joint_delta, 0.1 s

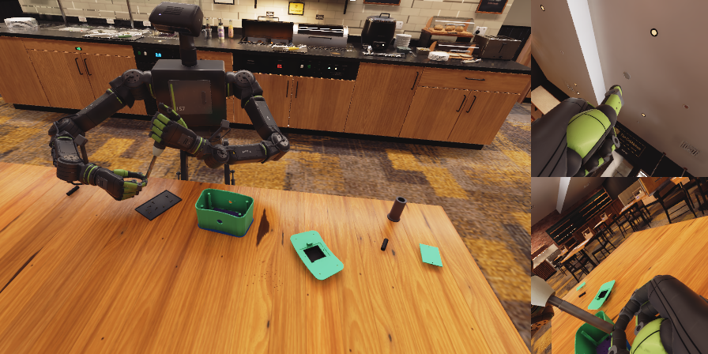R joints 54 49 -54 86 135 -49 8, 516 -105 217, -37 89 -28, 92 39 2, 0, tips 18 39 107, 19 51 108, 6 45 63, -10 43 56, -22 42 51. L joints 55 24 -57 93 11 35 137, 437 -68 401, -55 -76 35, -78 32 -53, 0, tips 54 -100 78, 22 -41 76, 5 -36 73, -11 -33 72, -28 -43 77. Torso joints 358. Base. Camera 1233 146 748, -80 13 -59, 12 99 5

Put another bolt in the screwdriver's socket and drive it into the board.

R499498501495501497497500t501505497i501496497m500500501r500501499l500499501 L502501499501500498501500t501500500i500499497m500498496r500499497l500500498 B500500500
